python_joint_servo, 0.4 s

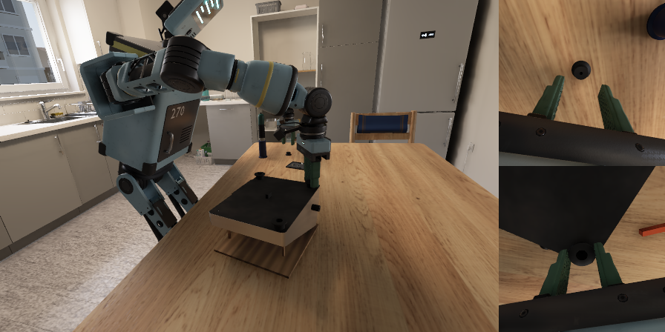R joints 122 28 -124 62 -67 69 1, 629 -284 142, 0 0 -100, -42 91 0, 33. L joints 108 62 -108 98 85 -69 -78, 481 381 71, 0 0 -100, -90 43 -1, 46. Torso joints 440. Base. Camera 652 -931 419, -27 90 -34, 96 27 -7
right.servo_j([2.136, 0.497, -2.166, 1.074, -1.171, 1.207, 0.025])
right.gripper.move(0.033)
left.servo_j([1.894, 1.076, -1.884, 1.708, 1.480, -1.199, -1.361])
left.gripper.move(0.046)
torso.move(0.440)
base.move(0.000, 0.000, 0.000)

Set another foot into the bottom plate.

right.gripper.move(0.048)
